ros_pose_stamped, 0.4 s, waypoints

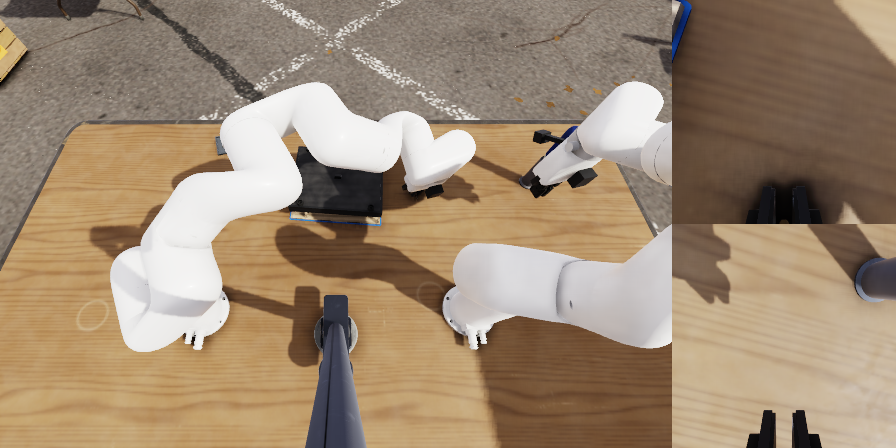R 329 -511 150, 0 0 -100, 26 -97 0, 10. L 406 -238 28, 25 7 -97, 26 -97 0, 10. Head 0 63. Camera -97 0 788, 45 0 -89, 0 -100 0
right_pose: {position: {x: 0.3290, y: -0.5110, z: 0.1496}, orientation: {x: -0.992, y: -0.130, z: -0.002, w: 0.001}}
right_gripper: {position: 0.0098}
left_pose: {position: {x: 0.4062, y: -0.2377, z: 0.0281}, orientation: {x: -0.983, y: -0.130, z: -0.128, w: 0.017}}
left_gripper: {position: 0.0104}
head: {pan: -0.001, tilt: 1.100}

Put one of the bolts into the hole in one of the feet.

right_gripper: {position: 0.0099}
left_pose: {position: {x: 0.4073, y: -0.2362, z: 0.0405}, orientation: {x: -0.983, y: -0.129, z: -0.127, w: 0.017}}
head: {pan: -0.003, tilt: 1.100}
